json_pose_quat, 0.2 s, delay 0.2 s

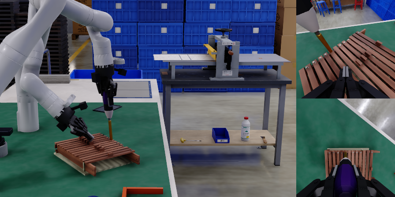R 458 31 221, 9 1 -100, 57 -82 4, 34. L 380 -18 86, 71 0 -70, -9 -99 -9, 0. Camera 585 -1731 669, 2 97 -24, 100 -2 0
{"right": {"position": [0.458, 0.031, 0.221], "rotation": [0.007, 0.953, 0.301, 0.043], "gripper": 0.034}, "left": {"position": [0.380, -0.018, 0.086], "rotation": [0.024, -0.920, 0.059, -0.386], "gripper": 0.000}}

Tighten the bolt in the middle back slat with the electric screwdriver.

{"right": {"position": [0.464, 0.031, 0.218], "rotation": [0.001, 0.953, 0.301, 0.030], "gripper": 0.024}, "left": {"position": [0.380, -0.018, 0.085], "rotation": [0.024, -0.921, 0.059, -0.384]}}
